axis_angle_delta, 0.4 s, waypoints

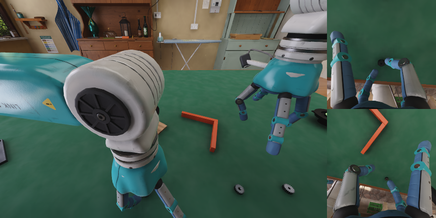R 349 -230 123, 0 0 -100, -50 -86 1, 43, tips 0 -28 123, 92 0 112, 0 28 123, -96 0 108. L 267 26 26, 0 0 -100, 74 -67 0, 26, tips 0 20 123, 93 0 111, 0 -20 123, -95 0 110. Base. Head -3 35. Camera 165 -5 291, 82 -5 -58, -6 -100 0

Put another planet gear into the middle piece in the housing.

right thumb: 0.0 0.0 0.0; index: 0.4 0.0 -0.3; middle: 0.0 0.0 0.0; ring: 0.0 0.0 0.1
left position: 0.0 -0.1 -1.2; rotation: -0.29 0.14 -0.94 0.3; gripper: 2.6; thumb: 0.0 0.0 0.0; index: 0.3 0.0 -0.3; middle: 0.0 0.0 0.0; ring: -0.2 0.0 -0.2
base: 0.0 0.0 0.0
head: 0.1 0.0
